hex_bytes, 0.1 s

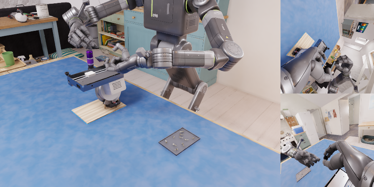R -192 275 894, 71 57 -41, -34 -23 -91, 13, tips 15 33 124, 23 62 125, 6 61 125, -10 42 57, -22 41 52. L -120 297 860, -68 -32 65, 56 -81 19, 18, tips 17 -24 106, 17 -70 107, 6 -44 74, -10 -40 66, -21 -39 59. Base. Camera 621, 0 49 87, 100 0 0

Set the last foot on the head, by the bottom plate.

7D47F38038077947E3FFF8008008008008008008008008008008008008008008007C382E7A38616AB8E4CF2800800800800800800800800800800800800800800800800800800
